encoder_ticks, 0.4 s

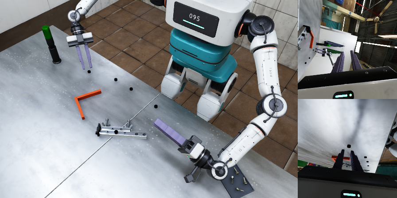R joints 93 98 -120 90 -38 54 -94, 387 -455 802, 39 59 -71, -84 55 0, 25. L joints 58 38 -74 52 8 81 -2, 568 126 989, 7 -93 35, 35 36 87, 26. Torso joints 309. Base. Camera 1000 405 1723, -52 -38 -76, -60 80 1
3101,3161,685,3070,1620,2657,978,25,2708,2475,1202,2638,2144,2968,2021,26,309,0,0,2048

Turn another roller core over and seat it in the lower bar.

3096,3157,678,3072,1626,2646,971,25,2708,2475,1201,2638,2144,2967,2022,26,309,0,0,2048
